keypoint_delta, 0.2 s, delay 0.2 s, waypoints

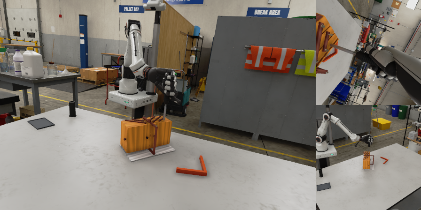R 75 201 804, 16 31 -94, 99 -3 16, 0, tips 91 136 113, 31 57 105, 8 52 80, -17 53 74, -42 62 70. Base. Camera 503, 3 30 95, 100 -10 0

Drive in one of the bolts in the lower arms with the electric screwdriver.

R500505500496502499504502501t500499501i500502495m500502499r499502498l500501499 B500500500
